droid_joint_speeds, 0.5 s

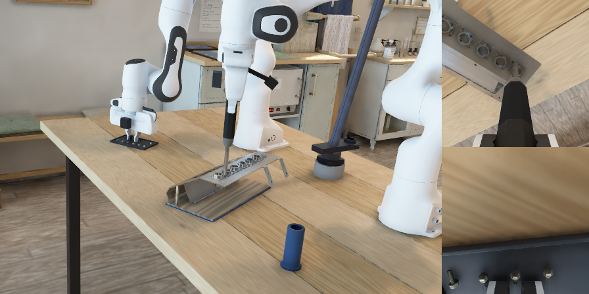R joints -35 25 9 144 -20 11 -32, 474 -533 17, 1 0 -100, -41 91 -1, 9. L joints -10 -5 38 129 4 55 -6, 508 113 300, 0 0 -100, 53 85 0, 28. Camera 1229 1119 595, -54 -78 -31, -83 55 8

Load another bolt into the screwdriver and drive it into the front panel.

[0.00, 0.00, 0.00, 0.00, 0.00, 0.00, 0.00, 0.88, 0.00, 0.01, 0.00, 0.02, -0.01, -0.03, 0.01, 1.00]
